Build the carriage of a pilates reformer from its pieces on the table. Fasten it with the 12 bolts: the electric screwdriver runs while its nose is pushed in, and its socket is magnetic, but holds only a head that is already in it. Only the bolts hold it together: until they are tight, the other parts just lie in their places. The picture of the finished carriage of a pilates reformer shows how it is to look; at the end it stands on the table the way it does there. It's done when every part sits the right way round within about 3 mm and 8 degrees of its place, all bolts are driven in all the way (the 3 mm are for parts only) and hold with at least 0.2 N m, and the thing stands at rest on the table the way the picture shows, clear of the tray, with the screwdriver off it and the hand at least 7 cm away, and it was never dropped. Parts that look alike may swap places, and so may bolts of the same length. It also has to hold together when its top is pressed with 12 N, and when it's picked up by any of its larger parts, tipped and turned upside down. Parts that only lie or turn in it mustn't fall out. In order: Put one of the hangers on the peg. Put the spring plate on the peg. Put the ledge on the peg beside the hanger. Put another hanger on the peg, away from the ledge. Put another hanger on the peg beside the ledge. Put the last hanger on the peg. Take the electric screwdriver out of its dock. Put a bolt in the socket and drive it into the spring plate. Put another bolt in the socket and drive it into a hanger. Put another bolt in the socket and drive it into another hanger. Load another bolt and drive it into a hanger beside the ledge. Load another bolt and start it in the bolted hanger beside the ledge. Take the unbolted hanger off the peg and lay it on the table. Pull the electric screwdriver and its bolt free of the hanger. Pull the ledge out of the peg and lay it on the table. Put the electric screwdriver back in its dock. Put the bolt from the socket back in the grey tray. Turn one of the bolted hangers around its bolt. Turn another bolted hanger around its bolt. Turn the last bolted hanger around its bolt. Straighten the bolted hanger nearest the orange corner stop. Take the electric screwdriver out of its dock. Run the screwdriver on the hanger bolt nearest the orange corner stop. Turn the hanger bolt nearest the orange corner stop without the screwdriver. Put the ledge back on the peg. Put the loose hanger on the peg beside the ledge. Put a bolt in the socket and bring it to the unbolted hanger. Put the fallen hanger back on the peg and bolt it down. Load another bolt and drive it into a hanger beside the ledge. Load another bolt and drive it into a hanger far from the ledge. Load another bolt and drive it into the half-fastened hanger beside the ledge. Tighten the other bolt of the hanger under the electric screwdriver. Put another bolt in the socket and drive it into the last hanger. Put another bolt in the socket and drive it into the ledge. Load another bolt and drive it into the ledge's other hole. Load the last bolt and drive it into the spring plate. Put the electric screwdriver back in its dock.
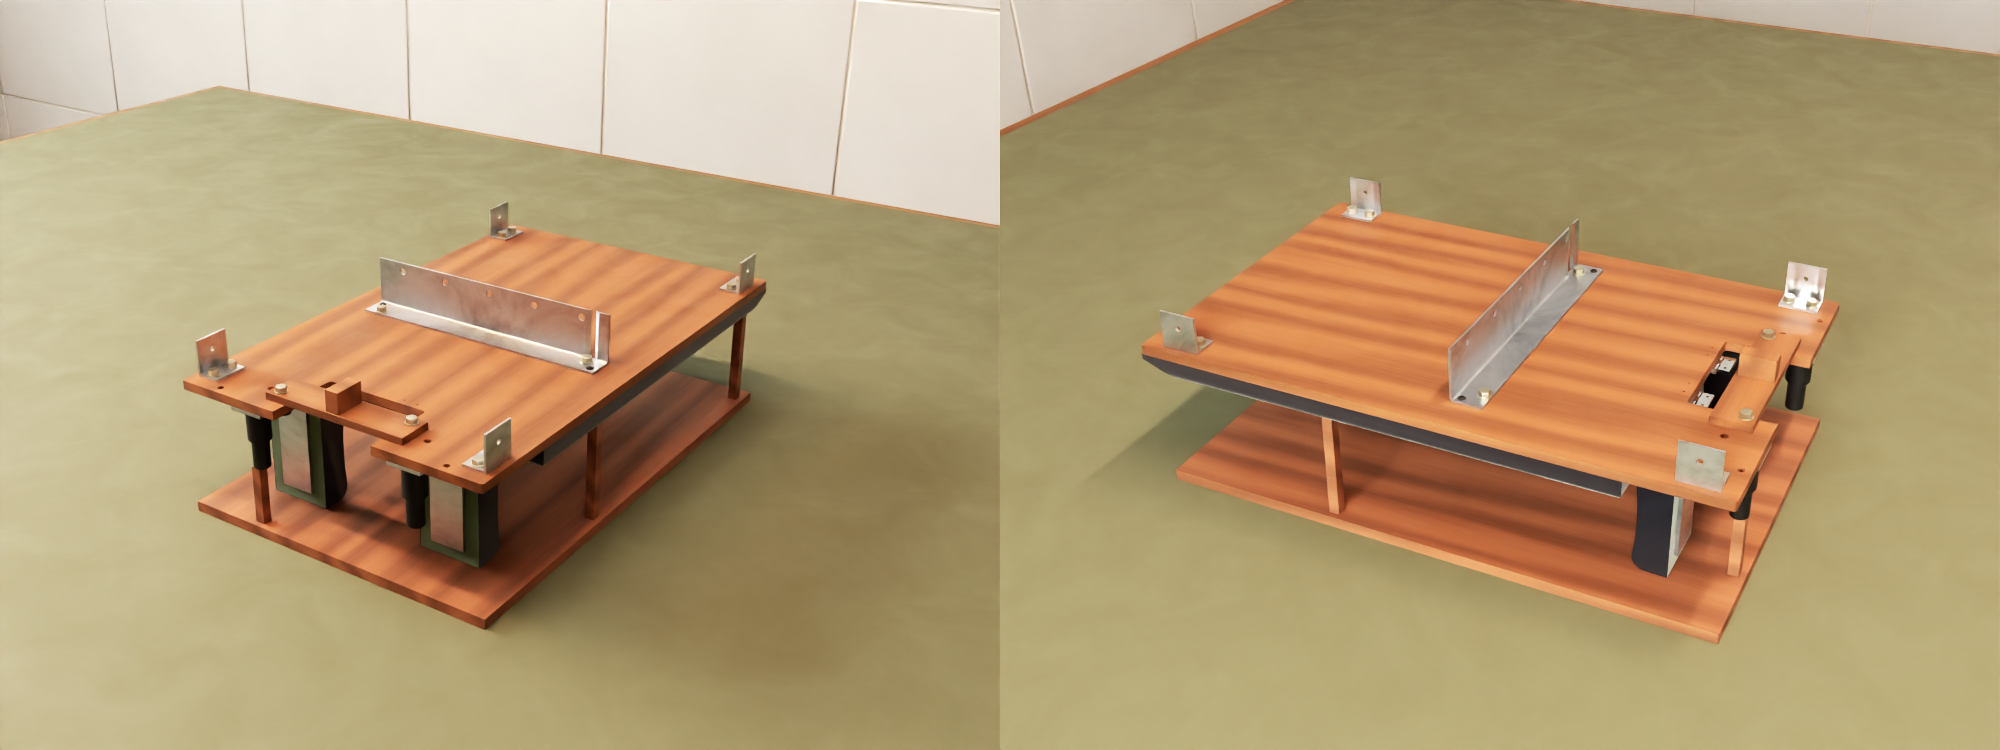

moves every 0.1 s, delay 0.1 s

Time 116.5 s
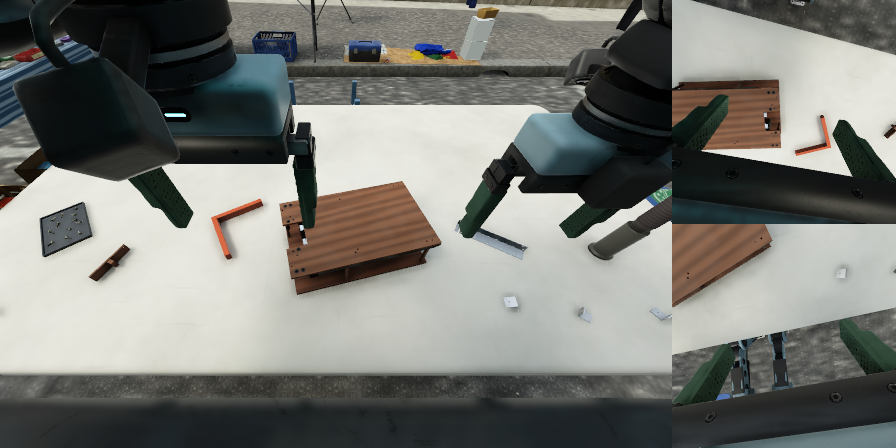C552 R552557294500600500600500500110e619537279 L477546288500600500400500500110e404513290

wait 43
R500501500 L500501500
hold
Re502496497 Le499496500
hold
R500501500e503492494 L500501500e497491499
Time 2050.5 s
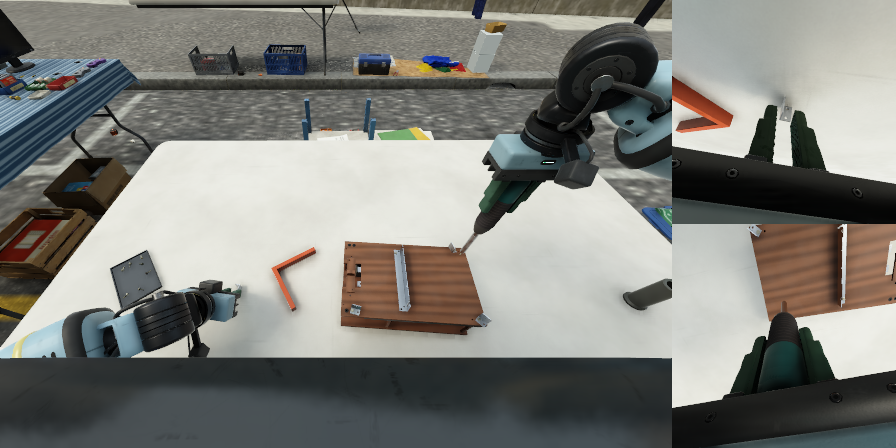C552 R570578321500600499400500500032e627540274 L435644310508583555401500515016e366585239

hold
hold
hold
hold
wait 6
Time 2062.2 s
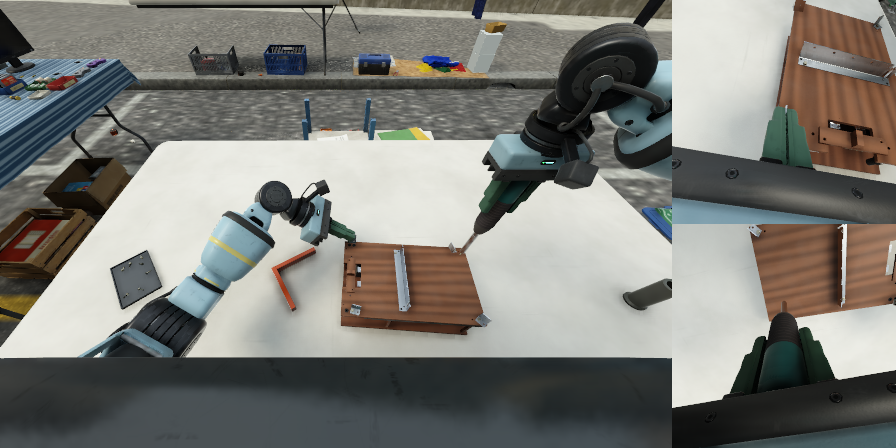C552 R570578321500600499400500500032e627540274 L510626339583556495493501400000e428606275

L500505500
L500503499
hold
L500500500
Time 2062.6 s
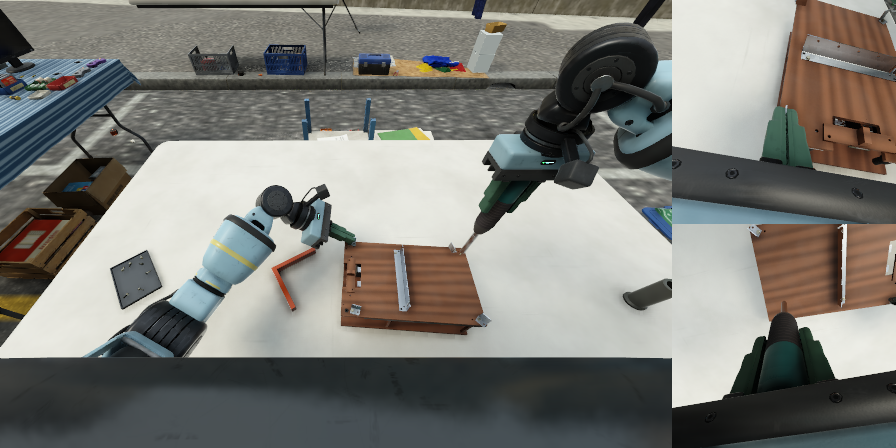C552 R570578321500600499400500500032e627540274 L510627338583556495493501400000e428607274

hold
hold
hold
hold
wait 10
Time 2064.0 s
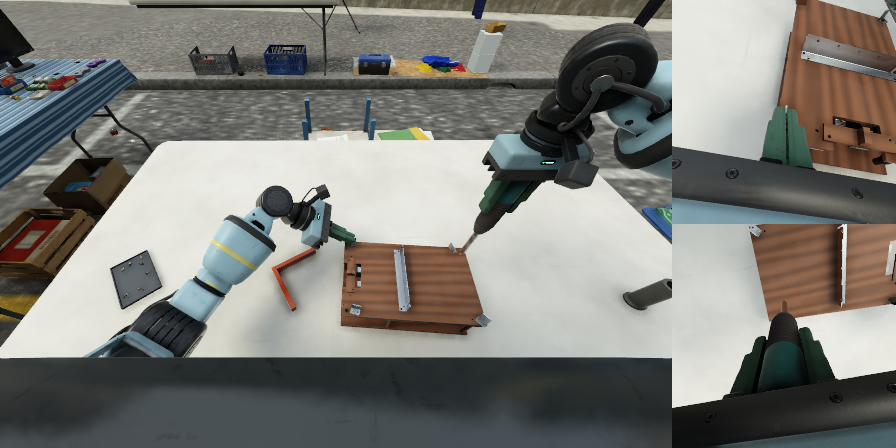C552 R570578321500600499400500500032e627540274 L510627339583556495493501400000e428606274

hold
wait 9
L500501500
hold
L500502500
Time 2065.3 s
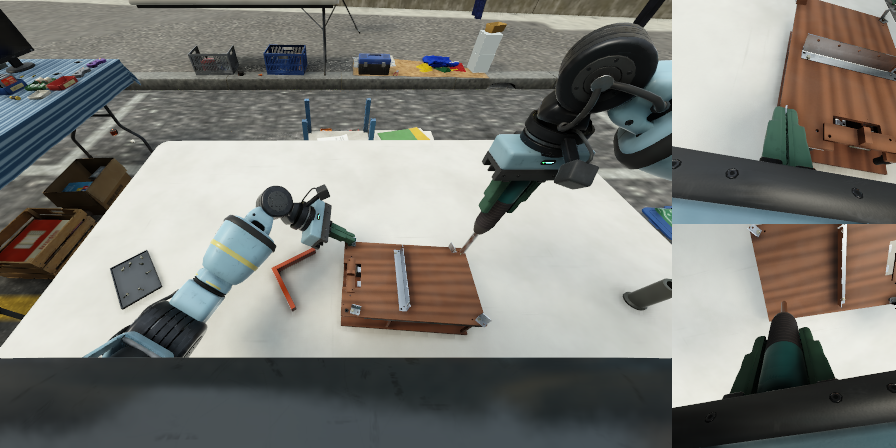C552 R570578321500600499400500500032e627540274 L510627339583556495493501400000e428607274

hold
hold
L500501499
hold
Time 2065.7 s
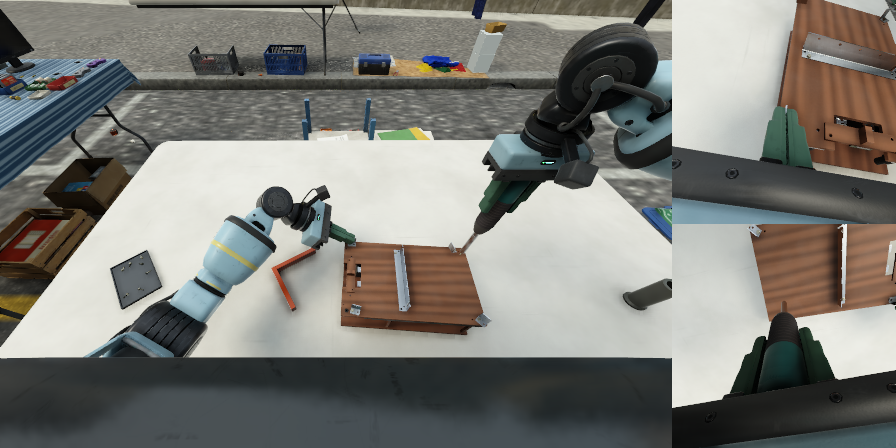C552 R570578321500600499400500500032e627540274 L510628338583556495493501400000e428607274

L500501500
hold
hold
L500501500
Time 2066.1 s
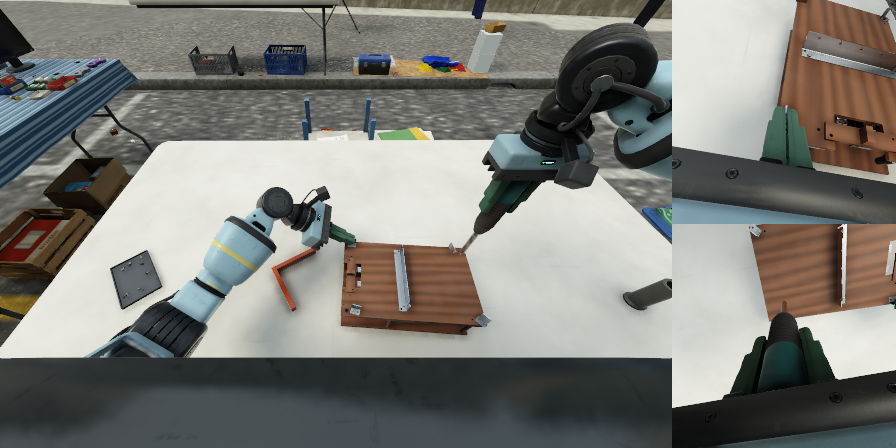C552 R570578321500600499400500500032e627540274 L510628339583556495493501400000e428607274

hold
L500501500499500500500
L500500500500500500500
hold
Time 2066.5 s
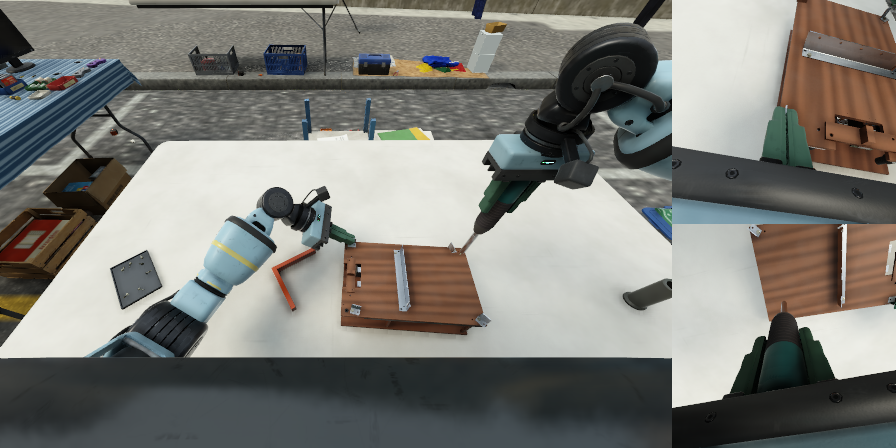C552 R570578321500600499400500500032e627540274 L510628339583556495493501400000e428607274

hold
hold
hold
hold
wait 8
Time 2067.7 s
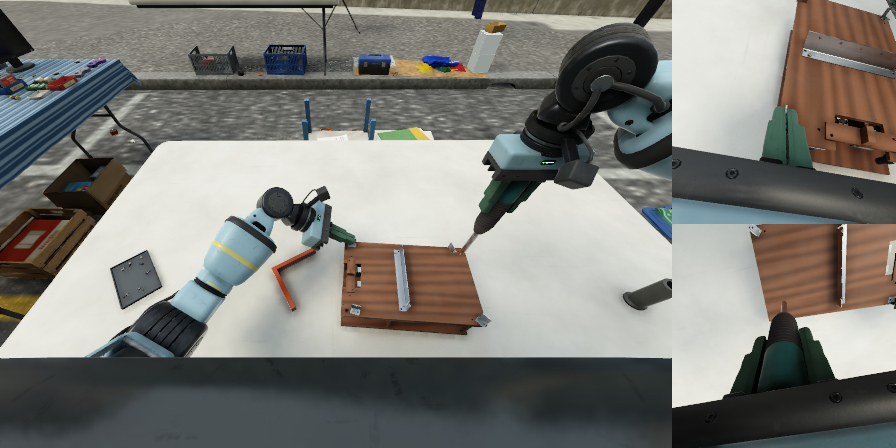C552 R570578321500600499400500500032e627540274 L510628339583556495493501400000e428607274

hold
hold
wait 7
L500500500500500500516
L500500500499500500500
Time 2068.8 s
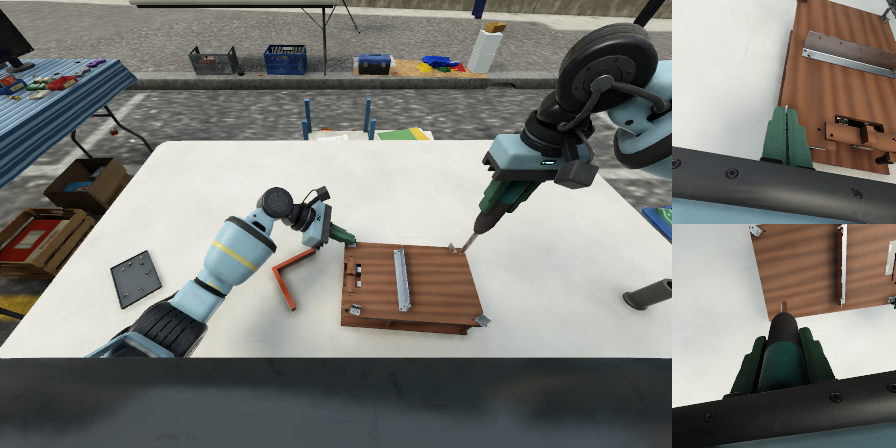C552 R570578321500600499400500500032e627540274 L510628339583556495493501400014e428607274

hold
hold
hold
hold
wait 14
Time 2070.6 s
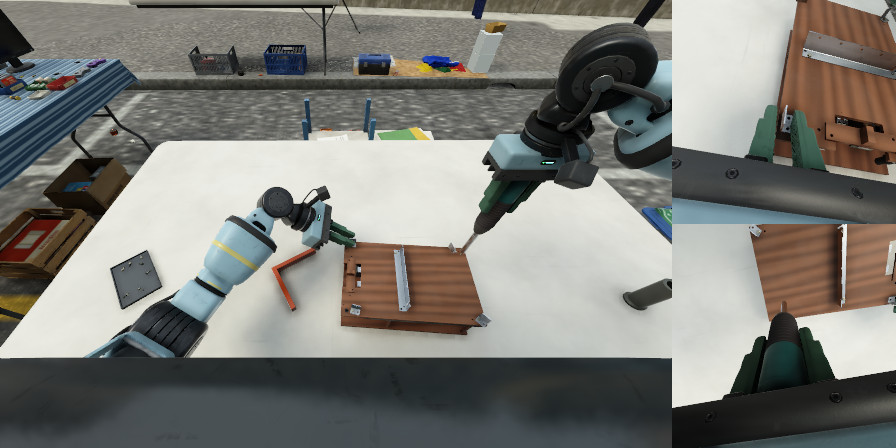C552 R570578321500600499400500500032e627540274 L510628339583556494493500400016e428607274

hold
hold
hold
hold
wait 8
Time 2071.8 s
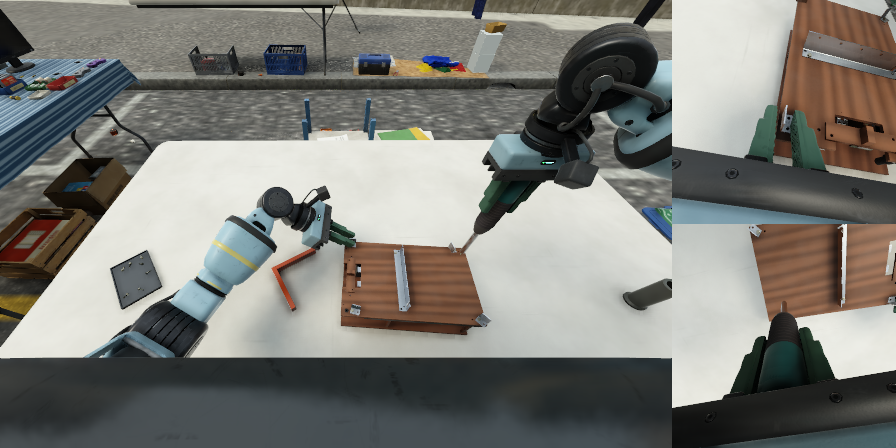C552 R570578321500600499400500500032e627540274 L510628339583556494493500400016e428607274

hold
hold
hold
hold
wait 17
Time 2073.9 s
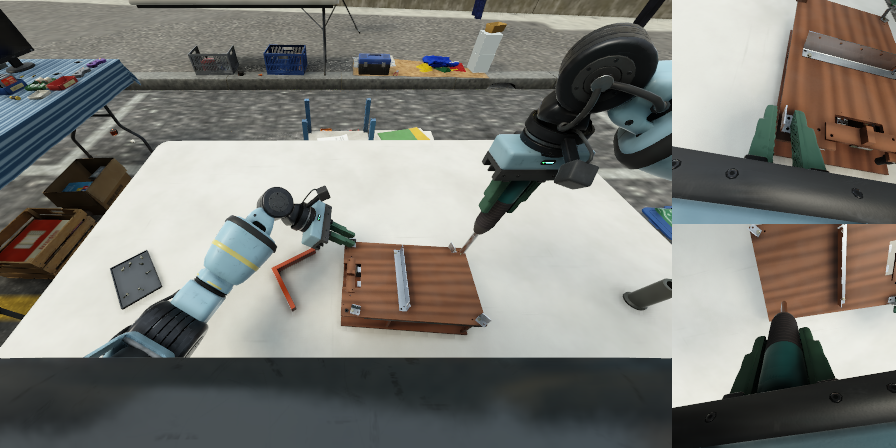C552 R570578321500600499400500500032e627540274 L510628339583556494493500400016e428607274

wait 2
R499499500 L499499500
R495499501 L496497500
R490499502 L491494500500500500492
R480500504 L482491501500500501500
R469501507 L474489501
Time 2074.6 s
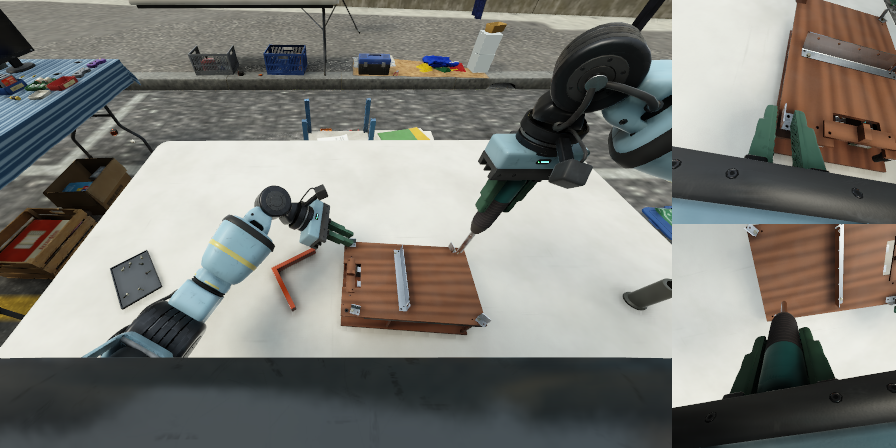C552 R567578322500600499400500500032e625541277 L507627339583556494493500400007e425606274

R459501510 L463491500501500503500
R451501512 L454495498501500506500
R447502512 L448500498501501507500
R446502512 L446504498501501508500
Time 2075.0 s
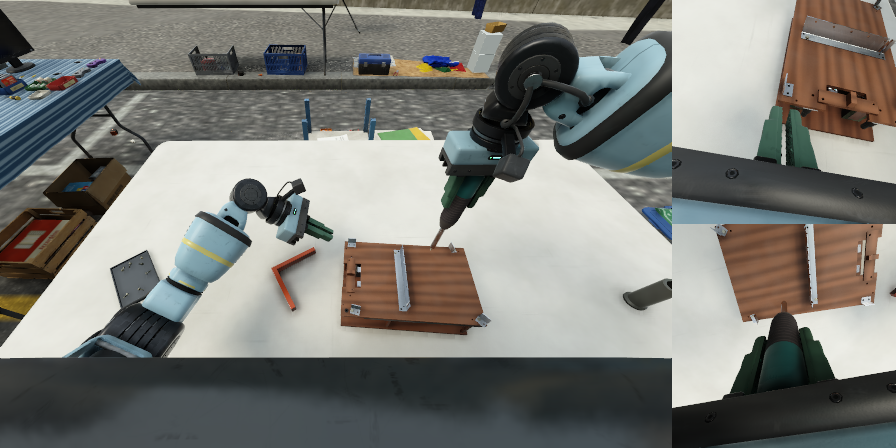C552 R548579326500600499400500500032e610541290 L490623339579561495493501400006e413605272

R447502511 L446507498500501509500
R447502511e456496523 L447507497500501510500
R448503512 L446506497501501511500
R451502511 L446506498501500512500
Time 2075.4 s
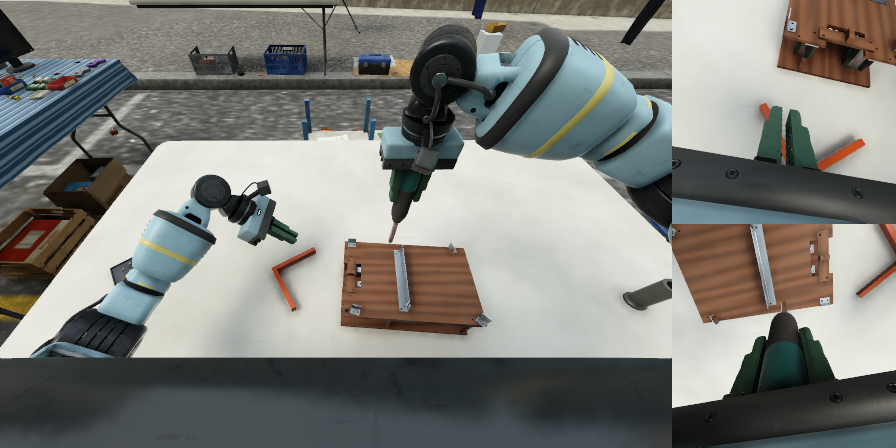C552 R523581332500600499400500500032e591540301 L464627337568573495492501400006e401601269

R458505509 L446505498501500512500
R468508508 L446506498501501513500
R482509505 L445506497501501513500
R494507502 L444505498501501513500
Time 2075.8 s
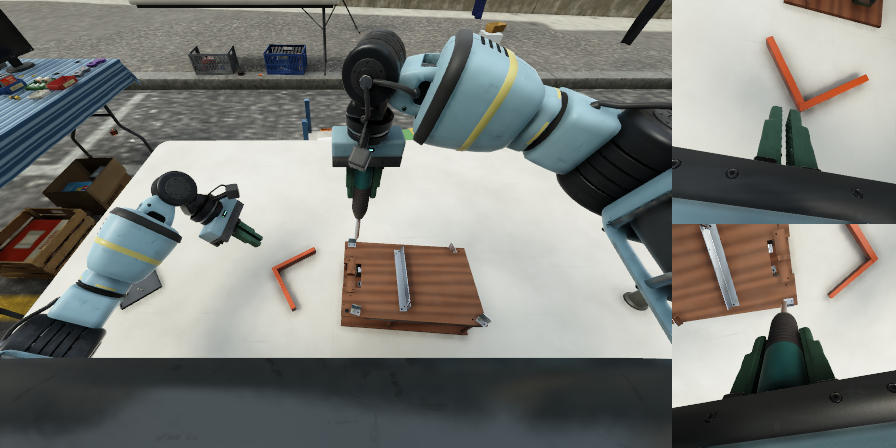C552 R509584335500600499400500500032e578541304 L444629337555583496491501400006e390596266

R500505500 L445505497501501513500
L445505498502501513500
R500500500 L444505497501501513500
L444505497501500513500e480483491
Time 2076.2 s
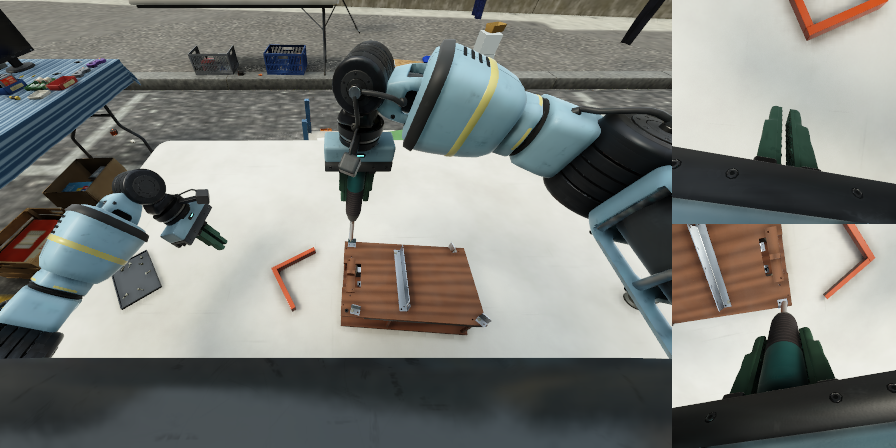C552 R508586336500600499400500500032e578542304 L416631335536593497489501401006e380590262

L446506497501500512500
L446506498501501512500
L446505498501501512500
L445504499501501511500
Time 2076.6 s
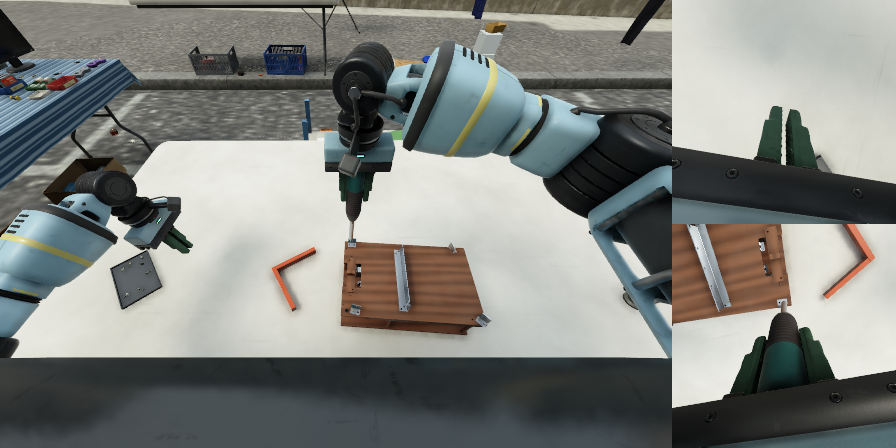C552 R508586336500600499400500500032e578542304 L393633335519598499488501401006e374584259

L446505499501500510500
L446505499501500510500
L447506498500501509500
L450508498500501507500
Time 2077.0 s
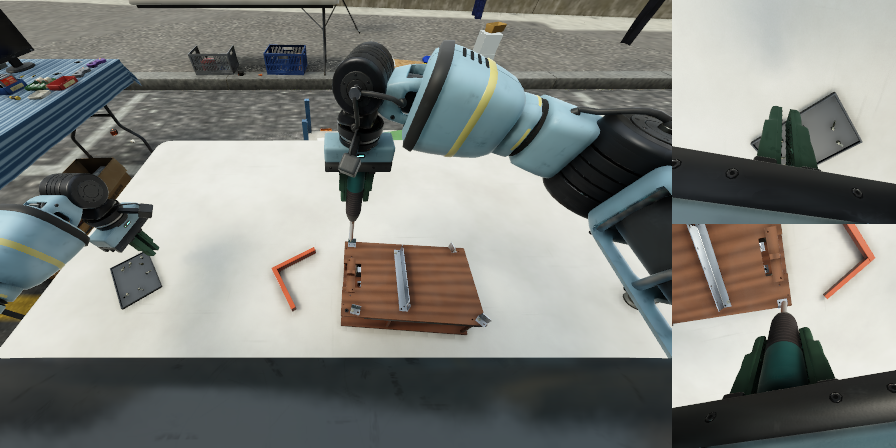C552 R508586336500600499400500500032e578542304 L370636334506600499487500401006e370580258

L462514498501500505500
L475519498501500504500
L489517499
L497511500
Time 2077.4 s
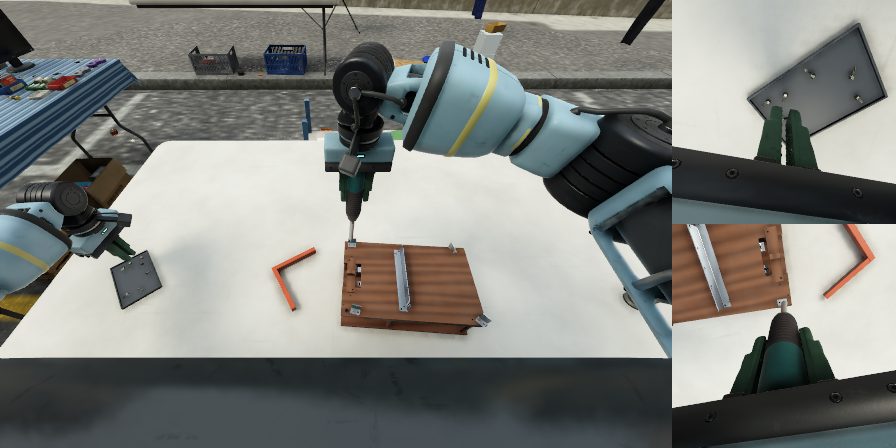C552 R508586336500600499400500500032e578542304 L358642333501600500487500401006e371580258

L501505500
L501503500
hold
hold
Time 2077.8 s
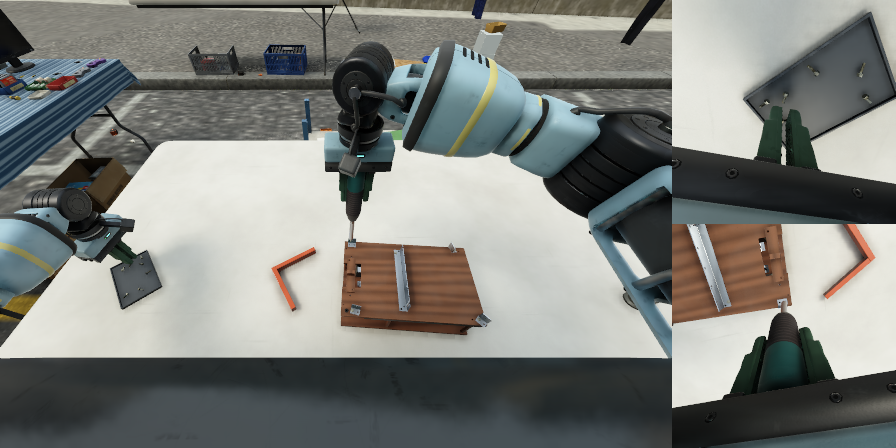C552 R508586336500600499400500500032e578542304 L358644333500600500487500401006e371580258

hold
hold
hold
hold
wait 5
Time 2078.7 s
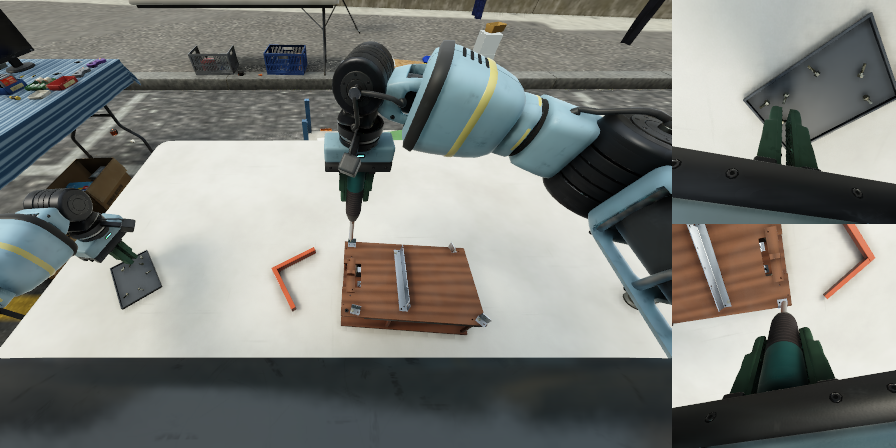C552 R508586336500600499400500500032e578542304 L358644334500600500487500401006e371580258

hold
hold
hold
hold
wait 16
